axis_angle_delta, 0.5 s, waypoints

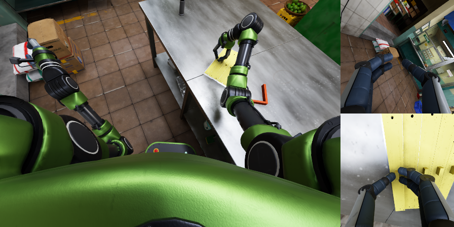R 720 -275 790, 0 0 -100, -54 -84 0, 5, tips 0 -12 145, 12 10 146, -12 10 146. L 467 597 1011, 48 86 -17, 63 -20 75, 19, tips 0 19 145, 12 -18 147, -12 -18 147. Base. Camera 90 3 1378, 36 2 -93, 6 -100 0

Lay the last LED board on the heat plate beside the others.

right position: 0.1 0.0 -0.3; gripper: 0.2; thumb: 0.0 0.1 0.0; index: 0.0 -0.1 0.0; middle: 0.0 -0.1 -0.1
left position: 0.0 0.0 0.0; rotation: 0.76 -0.65 -0.03 0.1; gripper: 1.9; thumb: 0.0 -0.1 0.0; index: 0.0 0.1 0.0; middle: 0.0 -0.1 0.0
base: 0.0 0.0 0.0
